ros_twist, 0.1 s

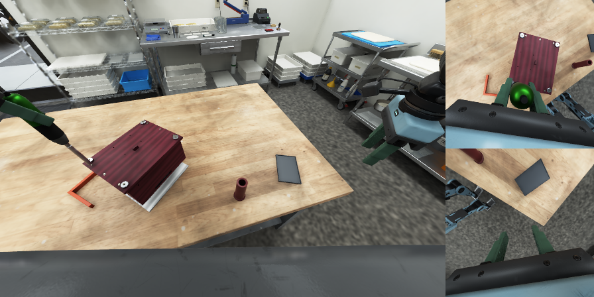R 398 -369 1063, 0 0 -100, 87 -50 0, 50. L 444 404 1141, 38 -22 -90, -50 -87 0, 32. Base. Camera 171 -1 1349, 64 -1 -77, -1 -100 0

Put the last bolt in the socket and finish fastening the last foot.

right_twist: {linear: {x: 0.000, y: 0.000, z: 0.000}, angular: {x: 0.00, y: 0.00, z: 0.00}}
right_gripper: {position: 0.050}
left_twist: {linear: {x: 0.010, y: -0.001, z: -0.020}, angular: {x: 0.00, y: 0.00, z: 0.00}}
left_gripper: {position: 0.000}
cmd_vel: {linear: {x: 0.000, y: 0.000}, angular: {z: 0.00}}
